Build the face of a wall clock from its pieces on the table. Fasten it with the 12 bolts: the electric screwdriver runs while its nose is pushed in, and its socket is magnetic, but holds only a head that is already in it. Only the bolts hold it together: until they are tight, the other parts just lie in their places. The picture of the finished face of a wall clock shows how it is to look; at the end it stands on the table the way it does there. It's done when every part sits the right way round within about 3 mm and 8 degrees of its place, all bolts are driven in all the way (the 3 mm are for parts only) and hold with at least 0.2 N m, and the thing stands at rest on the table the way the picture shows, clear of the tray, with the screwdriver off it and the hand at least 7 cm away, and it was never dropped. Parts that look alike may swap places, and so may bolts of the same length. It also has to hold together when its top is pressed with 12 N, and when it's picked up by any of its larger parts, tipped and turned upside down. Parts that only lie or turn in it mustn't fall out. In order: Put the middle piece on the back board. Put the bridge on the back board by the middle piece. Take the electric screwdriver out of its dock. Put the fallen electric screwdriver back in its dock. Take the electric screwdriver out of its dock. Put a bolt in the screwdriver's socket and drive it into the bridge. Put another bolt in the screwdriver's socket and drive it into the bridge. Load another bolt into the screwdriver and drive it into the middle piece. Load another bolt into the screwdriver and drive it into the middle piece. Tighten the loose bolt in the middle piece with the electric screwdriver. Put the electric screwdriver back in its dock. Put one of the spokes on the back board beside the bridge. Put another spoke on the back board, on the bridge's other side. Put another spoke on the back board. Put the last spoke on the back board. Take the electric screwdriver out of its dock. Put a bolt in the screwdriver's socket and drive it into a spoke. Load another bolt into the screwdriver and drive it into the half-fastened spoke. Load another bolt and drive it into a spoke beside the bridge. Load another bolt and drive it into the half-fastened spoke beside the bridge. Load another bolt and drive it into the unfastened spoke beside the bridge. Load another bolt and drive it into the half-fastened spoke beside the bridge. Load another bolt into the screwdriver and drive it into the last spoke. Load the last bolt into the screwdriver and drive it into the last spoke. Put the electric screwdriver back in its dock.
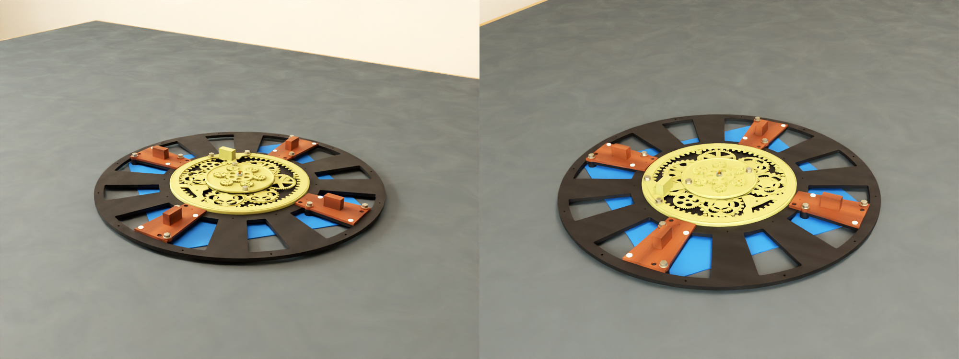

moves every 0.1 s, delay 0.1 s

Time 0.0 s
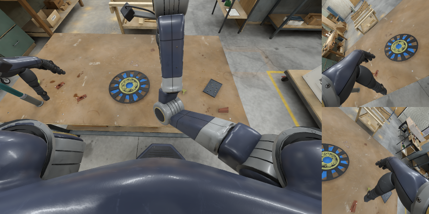C564 R502576353500600500503500600096t515488623i521606624m504606625r487607622l472604602e508592292 L402579313500600500497500400096t515512623i521394624m504394625r487393622l472396602e381589245 E502564

R501499499 L501499499
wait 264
E501500
E514500
E540500
E568500
E581500
E572500
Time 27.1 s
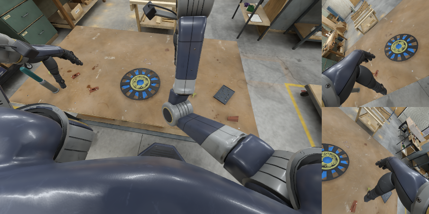C564 R523576350500600500521500598096t515488623i521606624m504606625r487607622l472604602e518592290 L418579330500600500479500402096t515512623i521394624m504394625r487393622l472396602e385589267 E512564

E546500
hold
hold
hold
hold
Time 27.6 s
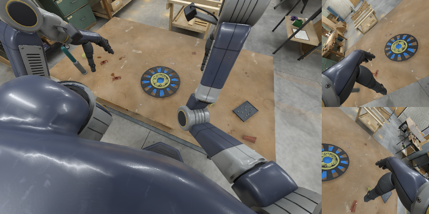C564 R547576343500600500541500591096t515488623i521606624m504606625r487607622l472604602e529592285 L439579345500600500459500409096t515512623i521394624m504394625r487393622l472396602e394589290 E524564

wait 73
E498500
E483500
E456500
E429500
E415500
E424500
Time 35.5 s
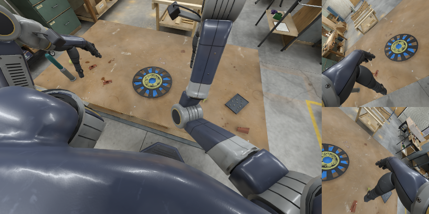C564 R530576349500600500527500596096t515488623i521606624m504606625r487607622l472604602e522592289 L424579335500600500473500404096t515512623i521394624m504394625r487393622l472396602e387589273 E515564

E451500
hold
hold
hold
hold
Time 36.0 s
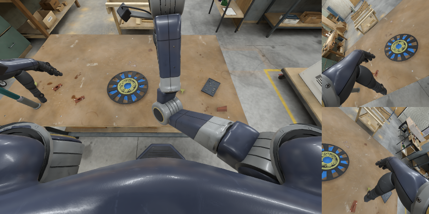C564 R499576353500600500500500600096t515488623i521606624m504606625r487607622l472604602e507592293 L400579311500600500500500400096t515512623i521394624m504394625r487393622l472396602e381589242 E500564

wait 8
Li499500500m500510500r500504501
Li497500500m500534493r500524499l501512505
Li495500500m501554471r501557481l505543504
Li495500500m502547457r502558455l507562480
Lm502524463r503535451l505548456
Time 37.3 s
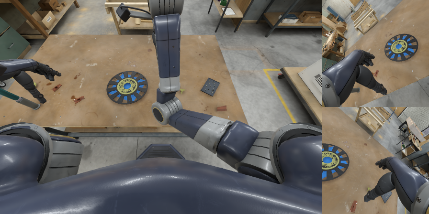C564 R499576353500600500500500600096t515488623i521606624m504606625r487607622l472604602e506592293 L400579311500600500500500400078t515512623i517395624m505443606r488440611l475428608e381589242 E500564

Lr501509470l502519459
Lm500502493l500501478
Lm500501495r500500498l500498494
Lr500500498l500499497
Lm500500498r500500498l501500498
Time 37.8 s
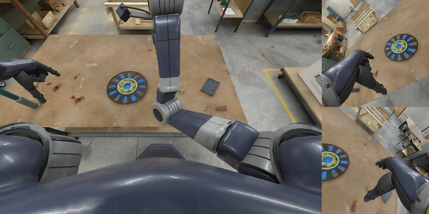C564 R499576353500600500500500600096t515488623i521606624m504606625r487607622l472604602e506592293 L400579311500600500500500400072t515512623i515395624m506457575r490460570l478461562e381589242 E500564

Lr500500498
Lr500500498
hold
hold
Lr500499499
hold
Lr500500499
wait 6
Le502504505
Le504508512
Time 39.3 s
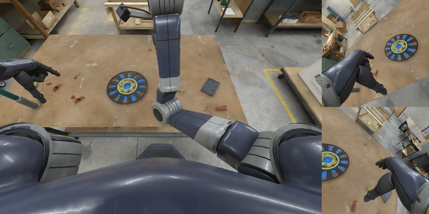C564 R499576353500600500500500600096t515488623i521606624m504606625r487607622l472604602e506592293 L400579311500600500500500400072t515512623i515395624m506457574r490460566l479461560e381589242 E500564

Le505510515
L502503499t500492502i500514502
L504508499t500488501i500518498e503506494
L507518498t500489501i500515496e504507480
L510530498t500491498i500512485
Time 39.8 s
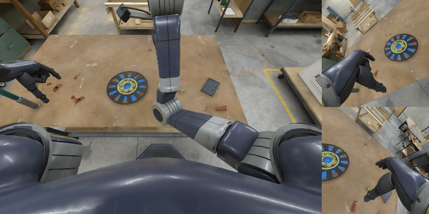C564 R499576353500600500500500600096t515488623i521606624m504606625r487607622l472604602e506592292 L401582311500600500500500400053t515502625i515411624m506457574r490460566l479461560e384594242 E500564

L513539498t500491493i500504493
L514544499t500488485i500503492e534540487
L514546499t500489493i500502500
L515546498t500487500i502513494m500500497r500499498l500499498
L515545497t501481499i503519492r500500497l501500497e553537487
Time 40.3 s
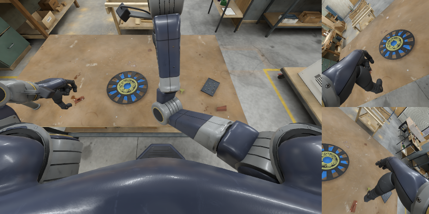C564 R499576353500600500500500600096t515488623i521606624m504606625r487607622l472604602e506592293 L406603311501600500500500400034t516487613i515420612m506457574r490460566l479461560e397610236 E500564

L514545498t501485497i502514493m500500497r500500497l501500497
L513539499t500509494i498488502m500500502r500500502l500500502
R501500499 L511529501t499516497m500500502r500500502l500500502
L508523501t499513497i498487503m500500503r500500502e543514505
L507522500l500500501
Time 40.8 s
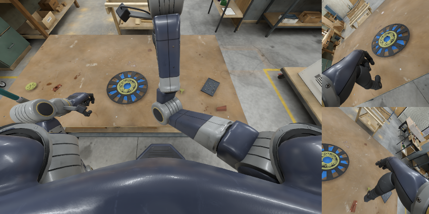C564 R499576353500600500500500600096t515488623i521606624m504606625r487607622l472604602e506592293 L413625311500600500500500400026t516482611i516424609m506457573r490460565l479461559e427626231 E500564

L508521503
L509523511500501501500
L510527516500503501500
L510525521500504500500
L508517526501505500500
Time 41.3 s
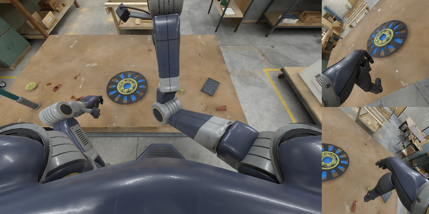C564 R499576353500600500500500600096t515488623i521606624m504606625r487607622l472604602e506592293 L417638315499600500498500400033t515486609i515420610m506457574r490460566l479461560e442629232 E500564

L508513530501506500500e545505553
L509511536500507500500e552499567
L508508543501508500500
L505505547501508501500
L506506547501508500500
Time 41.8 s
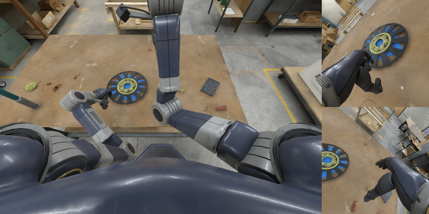C564 R499576353500600500500500600096t515488623i521606624m504606625r487607622l472604602e506592292 L421646334500600501486501401033t515486609i515420610m506457574r490460566l479461560e460628258 E500564

L507506546501508500500
L508506546501508501500
L508507545501508501500
L507507542501507500500
L506505531501505500500
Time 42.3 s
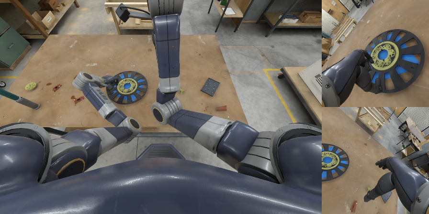C564 R499576352500600500500500600096t515488623i521606624m504606625r487607622l472604602e506592292 L424650360500600501470501405033t515486609i515420610m506457574r490460566l479461560e463620282 E500564

L504503519501503500500e499490515
L503502508
hold
L502500499501500500500
hold
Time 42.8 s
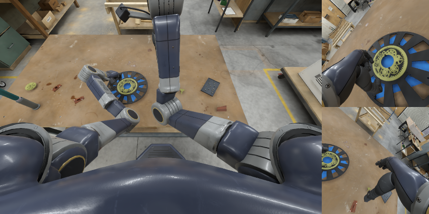C564 R499576352500600500500500600096t515488623i521606624m504606625r487607622l472604602e506592292 L425652370500600501465501406033t515486609i515420610m506457574r490460566l479461560e462615290 E500564

L501499499
R501497499 L501496499
R501490499e500491500 L501490499e500490501
R501482499e501483500 L501482499e499481501
R501476498e501477500 L501476499e499474501
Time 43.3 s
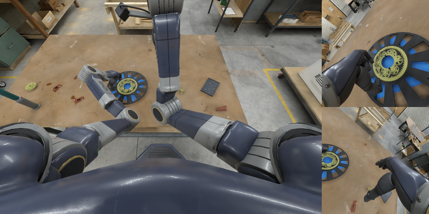C564 R499575352500600500500500600096t515488623i521606624m504606625r487607622l472604602e506591292 L425651370500600502465502406033t515486609i515420610m506457574r490460566l479461560e462614289 E500564

R502473498e501474500 L501473498e499472501
R501471499e501471499 L501470499e499469501
R501473499e502473499 L501472499e498469500
R501477499e503476498 L501477499e498472498
R501484499e503483497 L501484499e497478498
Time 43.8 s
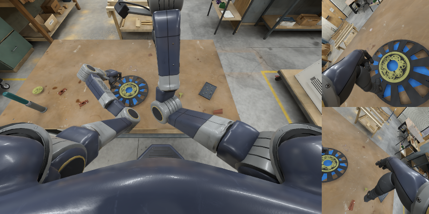C564 R499574352500600500500500600096t515488623i521606624m504606625r487607622l472604602e505590293 L425650370500600502465502406033t515486609i515420610m506457574r490460566l479461560e462615290 E500564

R501492498 L501492499
hold
hold
hold
hold
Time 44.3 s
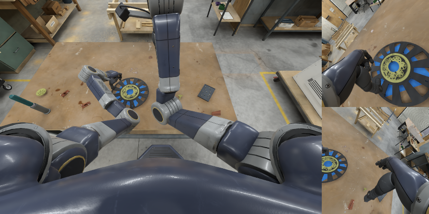C564 R499575352500600500500500600096t515488623i521606624m504606625r487607622l472604602e506592292 L425651370500600502465502406033t515486609i515420610m506457574r490460566l479461560e462615289 E500564

hold
B500502500
B500505500
B500511500
B501517500
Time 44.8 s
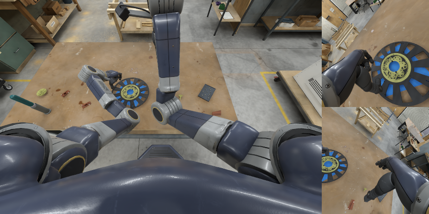C564 R498575352500600500500500600096t515488623i521606624m504606625r487607622l472604602e505592292 L425651370500600502465502406033t515486609i515420610m506457574r490460566l479461560e461615289 E500564

B501523500
B501527500
B501532500
B501537500
B501542500
